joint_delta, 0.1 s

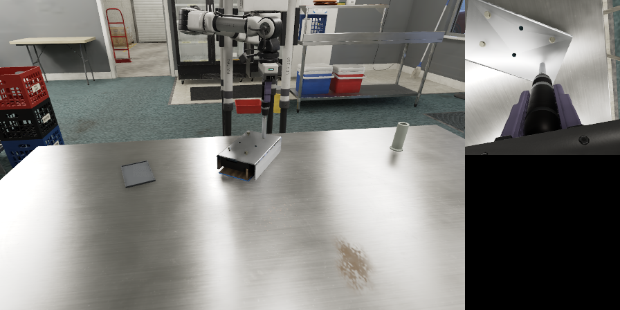R joints 72 100 -87 121 101 -88 -38, 641 -75 232, -1 0 -100, -100 4 0, 31. Torso joints 677. Base. Camera 1594 -305 520, -88 10 -47, 12 99 -1

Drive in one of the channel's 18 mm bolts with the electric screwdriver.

R502496497503494506501470
